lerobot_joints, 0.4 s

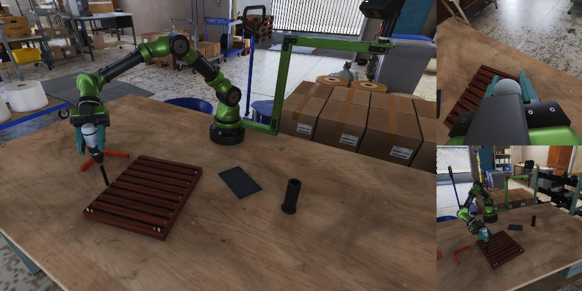R joints 28 40 -2 72 39 78 -123, 574 -129 216, 57 58 -58, 71 -71 -1, 41. Camera 871 459 586, -72 -42 -54, -51 86 1
{"j1.pos": 28.4, "j2.pos": 40.1, "j3.pos": -2.0, "j4.pos": 72.4, "j5.pos": 39.0, "j6.pos": 78.1, "j7.pos": -122.7, "grip.pos": 44}

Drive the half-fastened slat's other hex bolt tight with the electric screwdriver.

{"j1.pos": 28.6, "j2.pos": 40.8, "j3.pos": -1.8, "j4.pos": 72.5, "j5.pos": 39.3, "j6.pos": 77.6, "j7.pos": -123.3, "grip.pos": 34}
